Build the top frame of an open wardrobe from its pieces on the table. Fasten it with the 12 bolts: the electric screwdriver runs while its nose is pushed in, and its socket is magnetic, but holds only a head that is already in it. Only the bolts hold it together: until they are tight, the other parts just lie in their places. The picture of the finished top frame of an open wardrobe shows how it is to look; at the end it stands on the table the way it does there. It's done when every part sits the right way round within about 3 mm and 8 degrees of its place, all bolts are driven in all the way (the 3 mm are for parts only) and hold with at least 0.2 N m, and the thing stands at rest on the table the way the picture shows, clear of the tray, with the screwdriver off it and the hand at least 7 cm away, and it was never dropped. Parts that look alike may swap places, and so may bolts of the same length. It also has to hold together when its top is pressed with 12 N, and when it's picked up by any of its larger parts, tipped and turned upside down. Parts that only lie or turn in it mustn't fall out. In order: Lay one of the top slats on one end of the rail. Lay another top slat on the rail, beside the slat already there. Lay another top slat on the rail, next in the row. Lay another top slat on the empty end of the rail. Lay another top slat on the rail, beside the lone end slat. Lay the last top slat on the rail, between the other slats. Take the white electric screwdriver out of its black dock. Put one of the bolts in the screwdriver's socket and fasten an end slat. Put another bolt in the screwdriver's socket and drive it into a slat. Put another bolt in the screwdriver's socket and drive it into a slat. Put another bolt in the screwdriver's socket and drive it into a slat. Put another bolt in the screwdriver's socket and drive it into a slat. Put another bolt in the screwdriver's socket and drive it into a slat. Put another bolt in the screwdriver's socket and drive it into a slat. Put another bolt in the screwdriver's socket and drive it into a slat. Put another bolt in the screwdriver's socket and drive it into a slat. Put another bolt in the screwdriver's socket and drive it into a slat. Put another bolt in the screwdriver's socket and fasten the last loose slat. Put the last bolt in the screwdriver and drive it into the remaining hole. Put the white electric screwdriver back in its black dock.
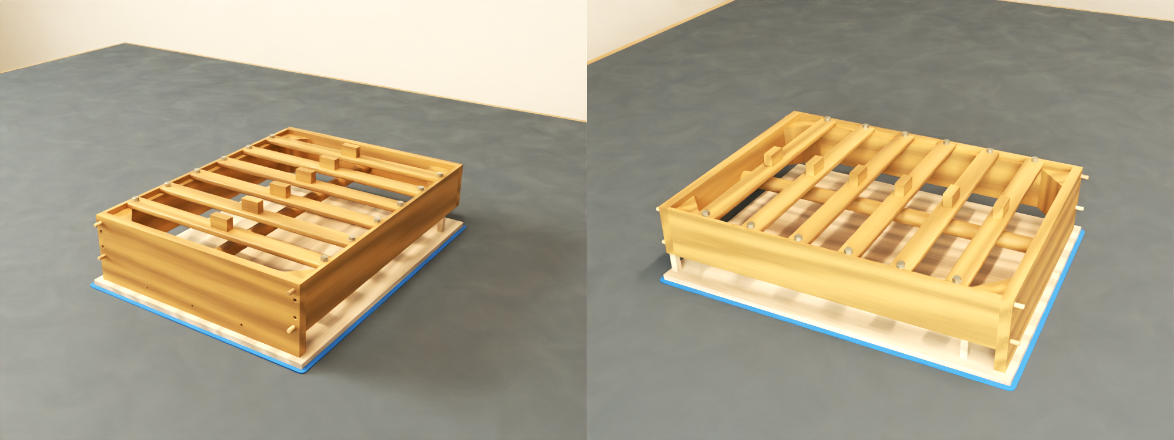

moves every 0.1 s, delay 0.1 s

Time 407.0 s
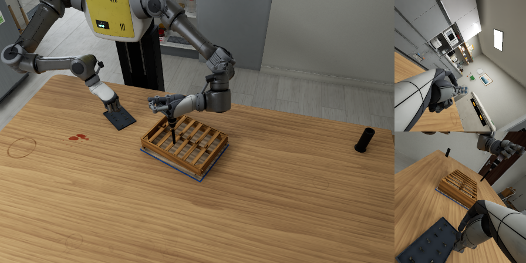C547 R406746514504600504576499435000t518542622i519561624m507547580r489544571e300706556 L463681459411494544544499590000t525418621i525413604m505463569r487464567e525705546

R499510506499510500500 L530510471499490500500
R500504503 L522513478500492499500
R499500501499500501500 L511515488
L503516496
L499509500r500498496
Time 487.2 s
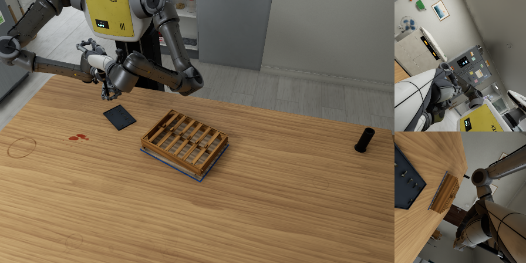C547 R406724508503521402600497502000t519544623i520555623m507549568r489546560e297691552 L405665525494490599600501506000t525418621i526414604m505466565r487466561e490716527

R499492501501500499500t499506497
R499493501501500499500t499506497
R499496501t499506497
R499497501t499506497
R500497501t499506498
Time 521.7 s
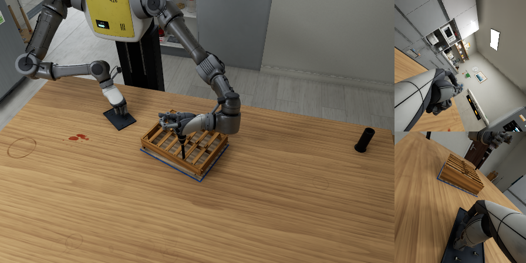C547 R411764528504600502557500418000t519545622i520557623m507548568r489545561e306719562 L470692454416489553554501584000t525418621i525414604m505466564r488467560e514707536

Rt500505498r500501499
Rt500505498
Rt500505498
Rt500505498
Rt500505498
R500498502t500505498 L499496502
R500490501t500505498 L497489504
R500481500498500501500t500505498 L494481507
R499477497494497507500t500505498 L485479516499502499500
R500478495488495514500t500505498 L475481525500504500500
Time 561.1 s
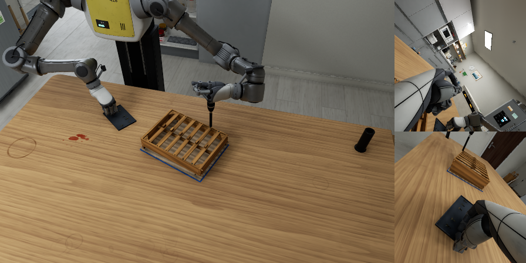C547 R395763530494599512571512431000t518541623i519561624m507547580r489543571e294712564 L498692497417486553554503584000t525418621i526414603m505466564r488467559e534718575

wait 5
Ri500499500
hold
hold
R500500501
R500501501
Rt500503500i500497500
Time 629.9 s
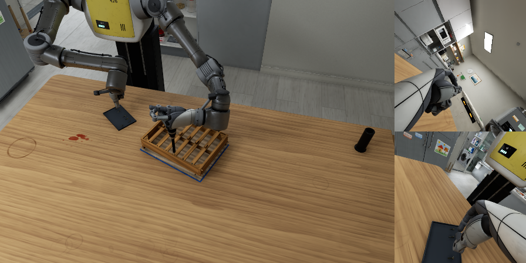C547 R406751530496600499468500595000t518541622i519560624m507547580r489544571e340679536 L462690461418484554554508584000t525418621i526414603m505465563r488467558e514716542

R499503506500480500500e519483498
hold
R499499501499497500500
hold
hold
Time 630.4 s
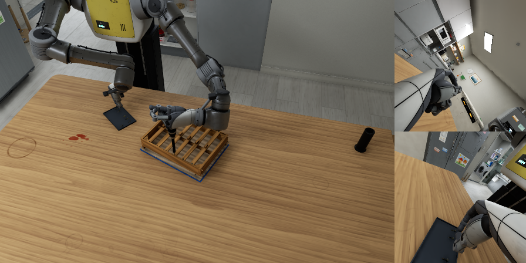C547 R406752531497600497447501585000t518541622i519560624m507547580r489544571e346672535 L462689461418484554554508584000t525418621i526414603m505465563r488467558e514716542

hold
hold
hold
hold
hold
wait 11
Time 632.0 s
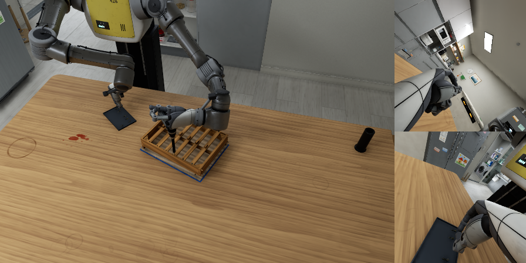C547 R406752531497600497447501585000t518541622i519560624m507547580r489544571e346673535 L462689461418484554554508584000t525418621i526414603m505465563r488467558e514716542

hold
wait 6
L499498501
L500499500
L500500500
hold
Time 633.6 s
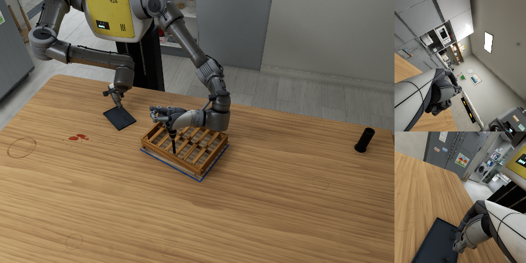C547 R406752531497600497447501585000t518541622i519560624m507547580r489544571e346673535 L462690460418484554554508584000t525418621i526414603m505465563r488467558e513716541

L499500502
L499499502
hold
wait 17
L497499503
L497500504
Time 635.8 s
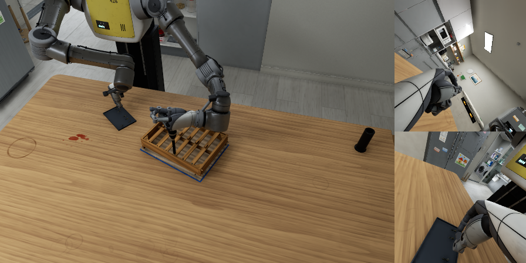C547 R406752531497600497447501585000t518541622i519560624m507547580r489544571e346672535 L462691460418484554554508584000t525418621i526414603m505465563r488467558e513716541

L497500504
L498499503
hold
hold
L500498501
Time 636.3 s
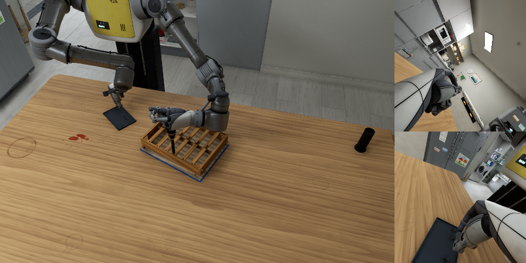C547 R406752531497600497447501585000t518541622i519560624m507547580r489544571e346673535 L461691461418484554554508584000t525418621i526414603m505465563r488467558e513717542

hold
L500497501
L500498501
hold
L499500502
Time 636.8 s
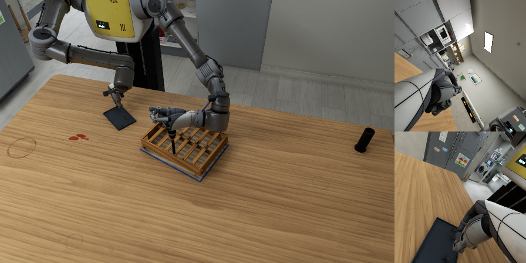C547 R406752531497600497447501585000t518541622i519560624m507547580r489544571e346672535 L462691460418484554554508584000t525418621i526414603m505465563r488467558e513716542

hold
L499500502
hold
L499499502
L499499502
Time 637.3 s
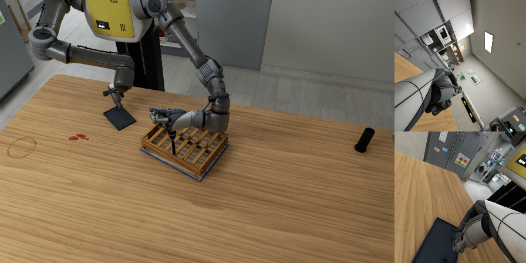C547 R406752531497600497447501585000t518541622i519560624m507547580r489544571e346672535 L462692460418484554554508584000t525418621i526414603m505465563r488467558e513717542

L498499502
hold
hold
hold
hold
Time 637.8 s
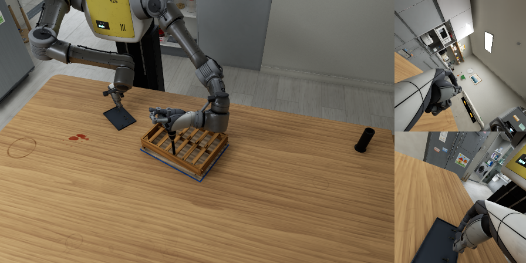C547 R406752531497600497447501585000t518541622i519560624m507547580r489544571e346672535 L461692461418484554554508584000t525418621i526414603m505465563r488467558e513717542

hold
hold
hold
hold
hold
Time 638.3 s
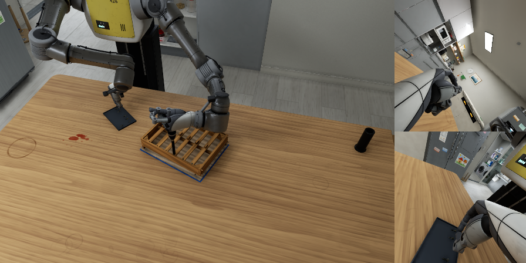C547 R406752531497600497447501585000t518541622i519560624m507547580r489544571e346673535 L461692461417484554554508584000t525418621i526414603m505465563r488467558e513717542

hold
hold
hold
hold
hold
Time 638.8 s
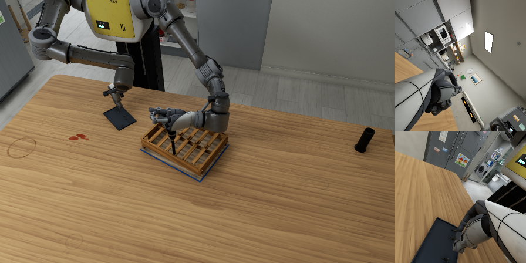C547 R406752531497600497447501585000t518541622i519560624m507547580r489544571e346673535 L461692461418484554554508584000t525418621i526414603m505465563r488467558e513717542

hold
hold
hold
L499498502500499500500
L499499502
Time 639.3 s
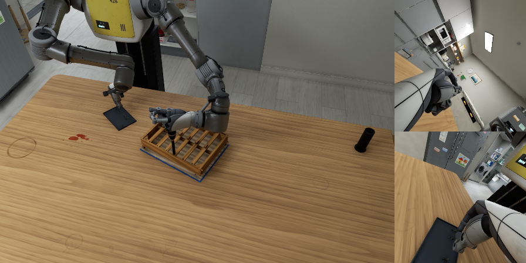C547 R406752531497600497447501585000t518541622i519560624m507547580r489544571e346673535 L461692461417484554554508584000t525418621i526414603m505465563r488467558e513717542

L499500502500500500500
L498500502
L498501502
L498502502
L499502502
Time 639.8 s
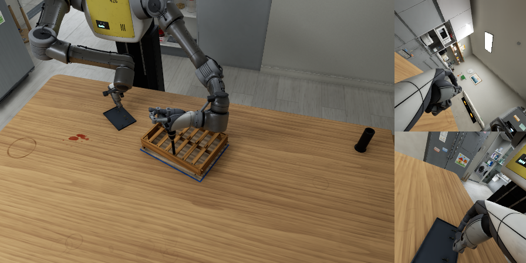C547 R406752531497600497447501585000t518541622i519560624m507547580r489544571e346673535 L461693461417484554553508584000t525418621i526414603m505465563r488467558e513717542

L499502501
L499502501
L499502501
hold
hold
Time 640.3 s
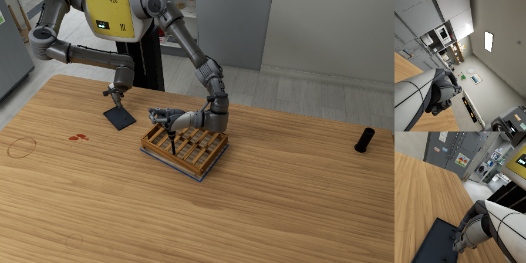C547 R406752531497600497447501585000t518541622i519560624m507547580r489544571e346673535 L461693461417485554553508584000t525418621i526414603m505465563r488467558e513717542

L499502501
hold
L500502501
hold
hold
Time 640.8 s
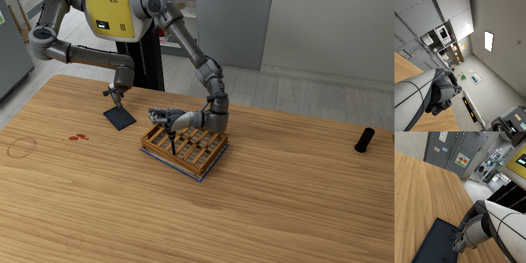C547 R406752531497600497447501585000t518541622i519560624m507547580r489544571e346673535 L461693461417485554553508584000t525418621i526414603m505465563r488467558e513717542

L500502501
hold
L500502502
hold
hold
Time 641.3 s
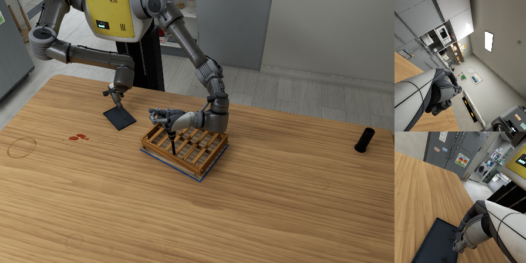C547 R406752531497600497447501585000t518541622i519560624m507547580r489544571e346673535 L461694461417485554553508584000t525418621i526414603m505465563r488467558e513717542

L501502501
hold
hold
hold
L500502501
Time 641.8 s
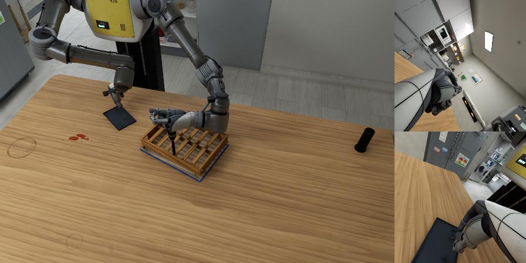C547 R406752531497600497447501585000t518541622i519560624m507547580r489544571e346673535 L461694461417485554553508584000t525418621i526414603m505465563r488467558e513717542

hold
L500502502
hold
L500502501
hold
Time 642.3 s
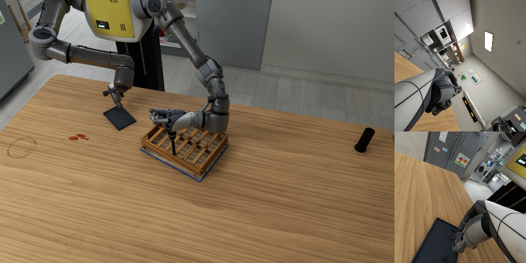C547 R406752531497600497447501585000t518541622i519560624m507547580r489544571e346673535 L461694461417485554553509584000t525418621i526414603m505465563r488467558e513718542

L500502501
hold
hold
hold
L500502502
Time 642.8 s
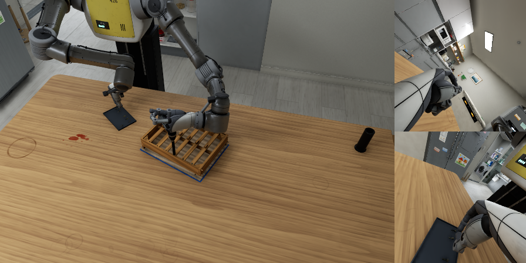C547 R406752531497600497447501585000t518541622i519560624m507547580r489544571e346673535 L462694461417485554553509584000t525418621i526414603m505465563r488467558e513717542

hold
L500502501
hold
hold
hold
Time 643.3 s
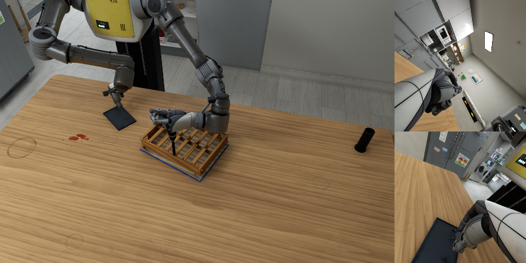C547 R406752531497600497447501585000t518541622i519560624m507547580r489544571e346673535 L462694461417485554553509584000t525418621i526414603m505465563r488467558e513718542

hold
hold
hold
hold
Li499507498
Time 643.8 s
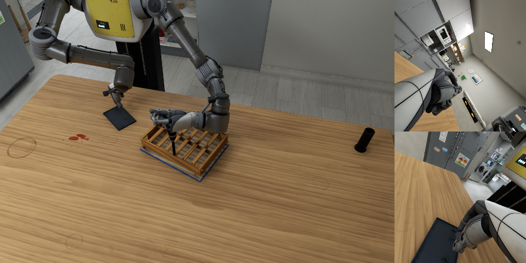C547 R406752531497600497447501585000t518541622i519560624m507547580r489544571e346673535 L462694461417485554553509584000t525418621i526414603m505465564r488467559e513718542

hold
hold
hold
hold
hold
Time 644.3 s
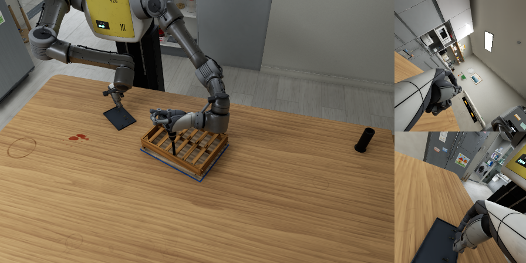C547 R406752531497600497447501585000t518541622i519560624m507547580r489544571e346673535 L462694461417485554553509584000t525418621i525414602m505465564r488467559e513718542

hold
hold
hold
hold
hold
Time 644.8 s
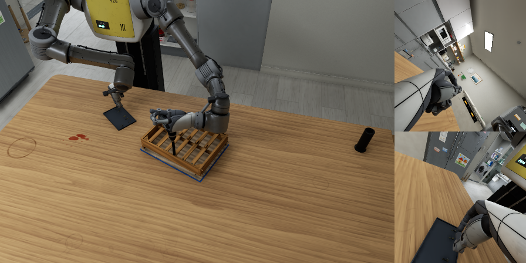C547 R406752531497600497447501585000t518541622i519560624m507547580r489544571e346673535 L462694461417485554553509584000t525418621i525414602m505465564r488467559e513718542

hold
hold
hold
hold
hold
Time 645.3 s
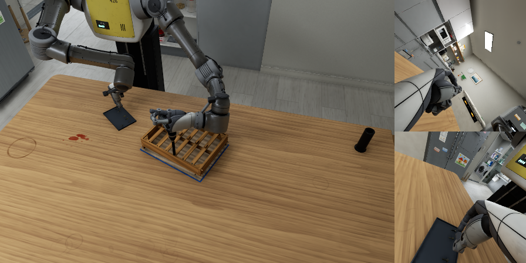C547 R406752531497600497447501585000t518541622i519560624m507547580r489544571e346673535 L462694461417485554553509584000t525418621i525414602m505465564r488467559e513718542

hold
hold
hold
hold
hold
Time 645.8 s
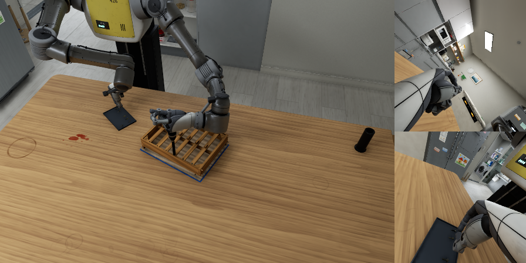C547 R406752531497600497447501585000t518541622i519560624m507547580r489544571e346673535 L462694461417485554553509584000t525418621i525414602m505465564r488467559e513718542

L500500501
L500498501
L500497500
L501496500
L501496501e500495498
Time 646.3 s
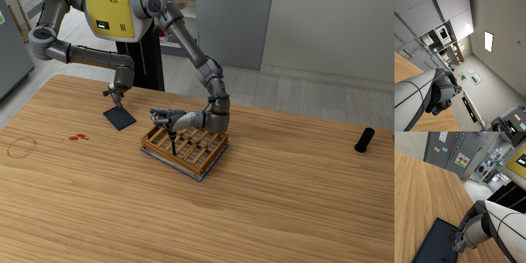C547 R406752531497600497447501585000t518541622i519560624m507547580r489544571e346673535 L462694461417485554553508584000t525418621i525414602m505465564r488467559e513717542

L500496502
L499495503
L499494503
R499499502 L499493502
L499494502
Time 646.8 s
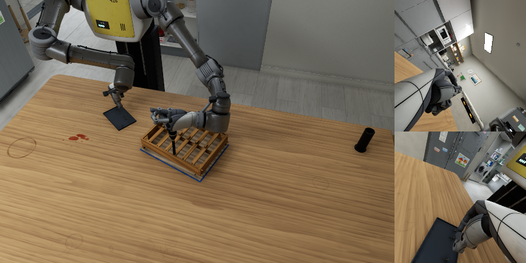C547 R406752531497600497447501585000t518541622i519560624m507547580r489544571e346672535 L462692461417483554553508584000t525418621i525414602m505465563r488467559e513716542

L499496501
L499497501
hold
hold
hold
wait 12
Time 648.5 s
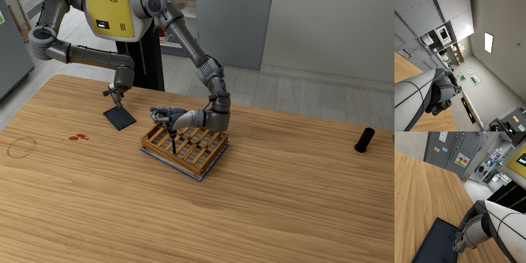C547 R406752531497600497447501585000t518541622i519560624m507547580r489544571e346672535 L462691461417483554553508584000t525418621i525414602m505465563r488467559e513716542

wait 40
R499500501
R498506501
R497513502500501500500
R496517501
R496518501500501500500
R497515501
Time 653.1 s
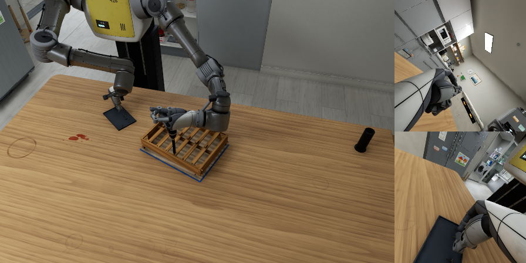C547 R405758531497600498448500585000t518541622i519560624m507547580r489544571e346676535 L462691461417483554553508584000t525418621i525414602m505465563r488467559e513716542

R498511502
R498508501
R499508501
hold
hold
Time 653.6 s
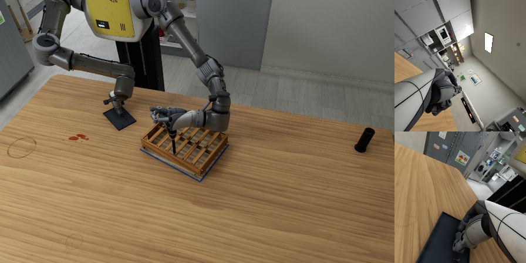C547 R404764531497600498448500586000t518541622i519560623m507547580r489544571e347680536 L462691461417483554553508584000t525418621i525414602m505465563r488467559e513716542

R499500501
hold
Ri499501501
Ri499502501
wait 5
Ri499503502
Rt501504500i500498501
Rt501505500i501496501
R499501501
Rt500503499i500497499m500500499
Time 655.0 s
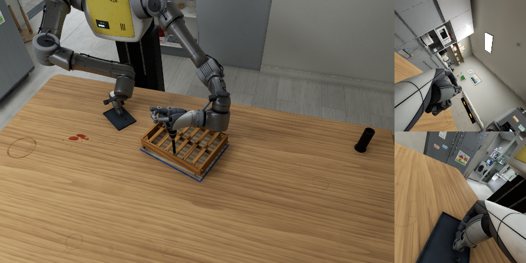C547 R404764531497600498448500586000t519544623i520558624m507547580r489544571e347680536 L462691461417483554553508584000t525418621i525414602m505465563r488467559e513716542

Rt501506497i501495497m500500497r500500497
Rm500500496
Rr500500497
Ri500495498m500500497r500500497e499514503
Rt500506498i500494498m500500497r500500497
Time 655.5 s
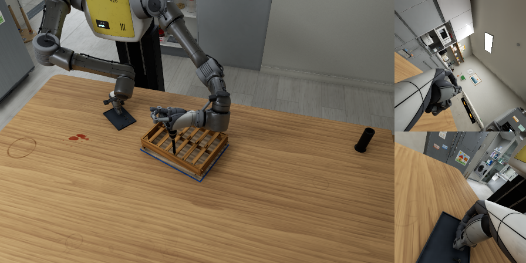C547 R404764531497600498448500586000t519545622i520557623m507547576r489544568e347680536 L462691461417483554553508584000t525418621i525414602m505465563r488467559e513716542

Rm500500497r500501497
Rt501507498m500500497r500501497
Rt501507498m500500497r500501497
Rt501507497m500500497r500501497
Rt500507497m500501497
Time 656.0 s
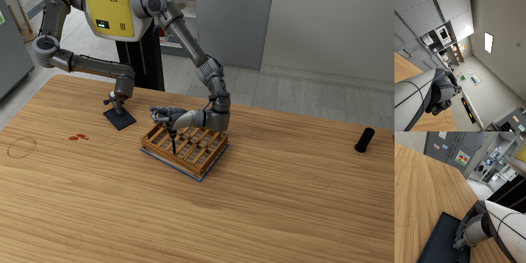C547 R404764531497600498448500586000t519545623i520556623m507547572r489545563e346683537 L462691461417483554553508584000t525418621i525414602m505465563r488467559e513716542

Rt500507497r500501498
Rt500507497m500501498
Rt500507497m500501499
Rt500507497
Rt500507497
Rt500507497
Rt500507497
Rt500507497
Rt500507497
R500495501t500507497 L498493503
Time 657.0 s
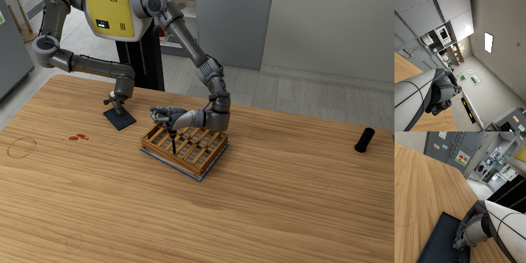C547 R404764531497600498448500586000t519545622i520556623m507549568r489546560e346683537 L462691461417483554553508584000t525418621i525414602m505465563r488467559e513716542

R500486500t500507497 L497485504
R500481499500506500500t500506497 L491480509499501499500
R500483497500515500500t500506497r500500501 L481480518499503499500
R500487495500522500500t500506497 L472483526499505499500
R500489493500526500500t500506497 L466484530500506500500
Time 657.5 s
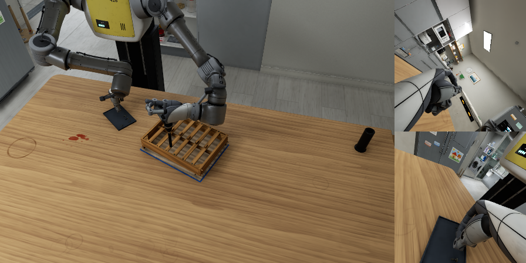C547 R404757530496600498460500592000t519545623i520556624m507549568r489546560e343680536 L457684465419484556556508583000t525418621i525414602m505465563r488467559e515716544

R499489492500527500500t500506497e486497499 L464484533500506500500
R500490492500528500500t500506497 L463484535500506500500e502507508
R499490492499527498500t500507497 L463484536499506500500
R499490493499527495500t500507497 L463483536499506500500
R498490494497526492500t500507497 L463484535500506500500
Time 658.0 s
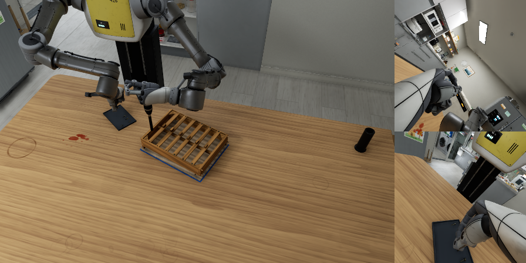C547 R405752525497600499507501600000t519545623i520556624m507549568r489546561e335679536 L439677482426484565564508576000t525418621i525414602m505465563r488467559e516720548

R498490493496526490500t500507497 L463484534500506499500
R498490494495525489500t500507497e460502509 L463484534499507499500
R498490494495525488500t500507497 L463483535499507500500
R498491495495524488500t500507497 L463483535499506500500e495499493
R498492495494524488500t500507497 L463484535500506500500
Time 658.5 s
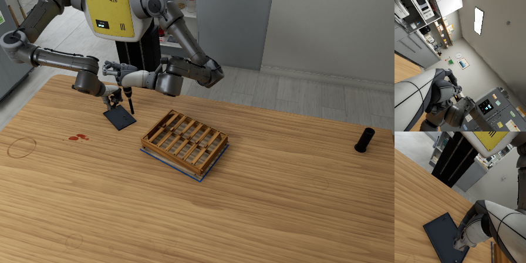C547 R405748521512599490551502586000t519545623i520556624m507549568r489546561e315679540 L421669500434484573573508568000t525418621i525414602m505465563r488467559e514721548

R499492496493522489500t500507497r500500499 L463484535500506500500
R499493497492519490500t500507497e470502514 L463484535500506500500
R499494498491517492500t500507497 L465485533499505499500
R500495499489515493500t500507497 L469487529499505499500
R500496500490512494500t499507497 L477494521499504500500
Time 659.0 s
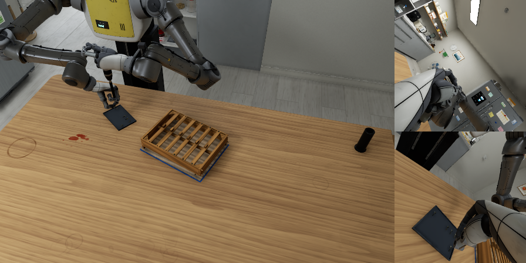C547 R405744518520594472578501562000t519545623i520556624m507549568r489546560e299680547 L403662517442484580580508560000t525418621i525415602m505465563r488467558e510720542

R500496501492509495500t499507497 L486504513
R500497501493508496500t499506497 L494507507
R501497500493508496500t499506497
R500497500493508496500t499506497 L500500501
R500497500492508497500t499506497
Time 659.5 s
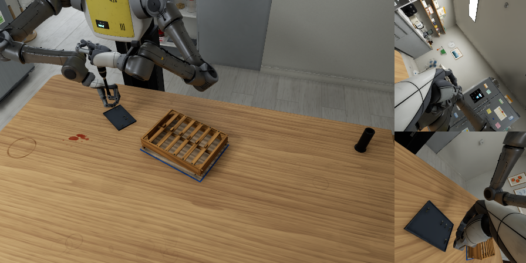C547 R405742516521588457588502548000t519545622i520556624m507549568r489546560e292685552 L398663522444483581581509557000t525418621i525415602m505465563r488467558e507721541

R500497500492510496500t499506497 L499499501
R501496500491511495500t499506497
R501496500489513495500t499506498
R501496499488514495500t499506498
R501495499487516494500t499506498
